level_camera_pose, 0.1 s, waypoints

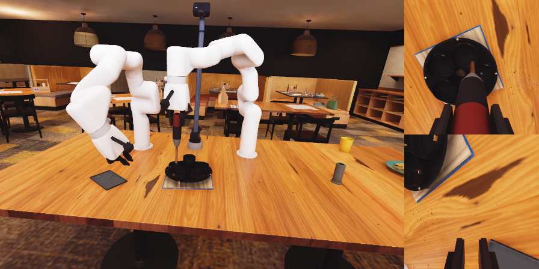R -291 354 746, 38 85 36, -41 51 -76, 14. L -95 204 824, 1 100 1, -93 0 36, 37. Camera 488, 1 30 95, 100 -4 0
R427588437538585536459551424014 L476551456501600501407500536037

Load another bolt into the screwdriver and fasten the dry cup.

R418593439522589540432543440014 L481556454501600501407500537000
